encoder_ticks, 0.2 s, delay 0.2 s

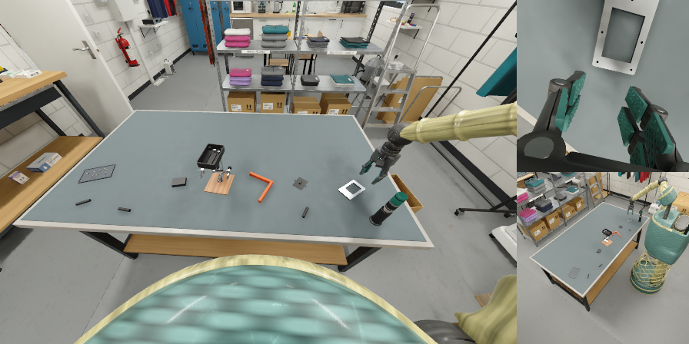R joints 136 48 11 102 -61 -48 79, 694 -499 67, 0 2 -100, 85 53 1, 55. Torso joints 593. Base. Head 3 48. Camera 130 0 680, 67 4 -74, 6 -100 0
3597,2596,2168,3207,1356,1504,2944,55,593,0,0,2048,2084,2591

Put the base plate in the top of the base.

3596,2595,2168,3207,1356,1504,2944,55,593,0,0,2048,2084,2591
